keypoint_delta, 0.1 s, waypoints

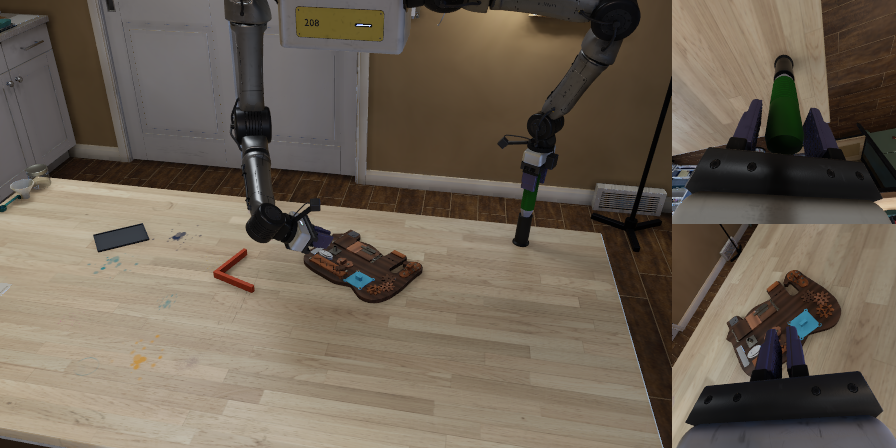R -33 865 1296, 80 49 35, 31 15 -94, 10. L 542 815 1504, -2 100 1, 64 0 77, 51. Base. Camera 1780, 0 53 85, 100 0 0

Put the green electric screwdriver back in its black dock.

R500500500501500500501500500 L500500502503500499496499493 B499501500
